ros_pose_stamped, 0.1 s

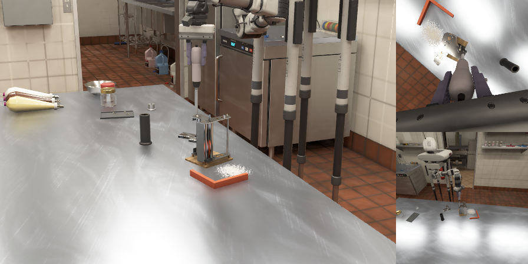R 659 459 337, 5 7 -100, 86 -50 1, 35. Base. Camera 1283 2102 648, -34 -89 -30, -93 36 -1
pose: {position: {x: 0.6595, y: 0.4586, z: 0.3369}, orientation: {x: -0.866, y: -0.499, z: -0.038, w: 0.016}}
gripper: {position: 0.0349}
base: {forward: 0.0000, left: 0.0000, turn_left: 0.000}

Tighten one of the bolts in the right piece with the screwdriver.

pose: {position: {x: 0.6579, y: 0.4571, z: 0.3319}, orientation: {x: -0.866, y: -0.499, z: -0.035, w: 0.021}}
gripper: {position: 0.0003}
base: {forward: 0.0000, left: 0.0001, turn_left: 0.000}
